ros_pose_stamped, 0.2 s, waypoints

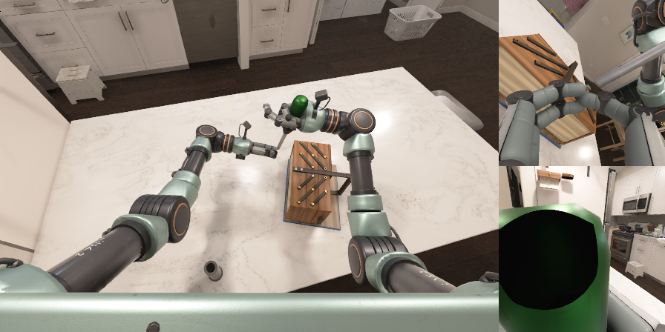R 551 -41 411, 13 98 13, 99 -14 9, 0, tips 0 6 136, 12 -31 60, -12 -31 61. L 557 -92 216, -13 -98 -16, -68 -3 73, 0, tips 0 4 129, 12 -4 130, -12 -4 130. Base. Head 0 56. Camera 126 -1 785, 56 0 -83, 0 -100 0
right_pose: {position: {x: 0.5511, y: -0.0407, z: 0.4108}, orientation: {x: -0.475, y: -0.457, z: -0.587, w: 0.469}}
right_gripper: {position: 0.0000}
right_thumb: {thumb_x: 0.0000, thumb_y: 0.0064, thumb_z: 0.1362}
right_index: {index_x: 0.0115, index_y: -0.0306, index_z: 0.0596}
right_middle: {middle_x: -0.0115, middle_y: -0.0307, middle_z: 0.0613}
left_pose: {position: {x: 0.5566, y: -0.0921, z: 0.2161}, orientation: {x: 0.690, y: -0.320, z: 0.195, w: 0.619}}
left_gripper: {position: 0.0000}
left_thumb: {thumb_x: 0.0000, thumb_y: 0.0045, thumb_z: 0.1287}
left_index: {index_x: 0.0115, index_y: -0.0042, index_z: 0.1300}
left_middle: {middle_x: -0.0115, middle_y: -0.0038, middle_z: 0.1300}
base: {forward: 0.0000, left: 0.0000, turn_left: 0.000}
head: {pan: 0.001, tilt: 0.977}

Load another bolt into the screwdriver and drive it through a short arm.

right_pose: {position: {x: 0.5509, y: -0.0405, z: 0.4118}, orientation: {x: -0.478, y: -0.459, z: -0.585, w: 0.467}}
right_thumb: {thumb_x: 0.0000, thumb_y: 0.0157, thumb_z: 0.1321}
right_index: {index_x: 0.0105, index_y: 0.0113, index_z: 0.0207}
right_middle: {middle_x: -0.0095, middle_y: 0.0113, middle_z: 0.0203}
left_pose: {position: {x: 0.5564, y: -0.0916, z: 0.2169}, orientation: {x: 0.690, y: -0.320, z: 0.195, w: 0.619}}
left_thumb: {thumb_x: 0.0000, thumb_y: 0.0013, thumb_z: 0.1265}
left_index: {index_x: 0.0115, index_y: -0.0015, index_z: 0.1286}
left_middle: {middle_x: -0.0115, middle_y: -0.0014, middle_z: 0.1287}
head: {pan: 0.001, tilt: 0.979}
